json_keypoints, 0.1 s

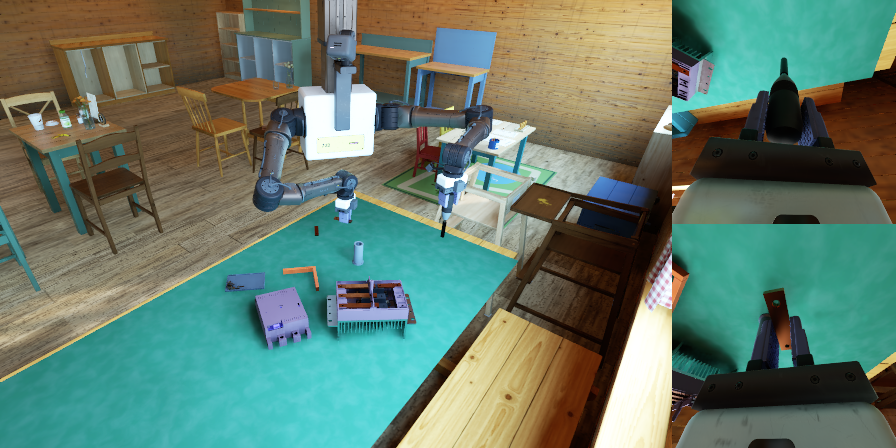R 278 -25 160, 0 0 -100, -80 60 0, 18. L 542 284 346, 0 0 -100, -23 97 0, 37. Base. Camera 1674 -393 1024, -83 19 -53, 23 97 0
{"right": {"points": [277.0, -25.5, 280.5, 292.7, -36.7, 160.5, 262.5, -14.1, 160.4]}, "left": {"points": [541.5, 283.6, 465.7, 535.5, 311.6, 345.8, 548.4, 256.4, 345.6]}, "base": [0.0, 0.0, 0.000]}

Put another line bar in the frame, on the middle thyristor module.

{"right": {"points": [277.9, -24.2, 280.8, 286.3, -30.4, 160.8, 270.3, -18.4, 160.8]}, "left": {"points": [542.1, 284.5, 467.3, 540.1, 294.9, 347.4, 544.8, 274.9, 347.3]}, "base": [37.5, 27.1, 0.060]}
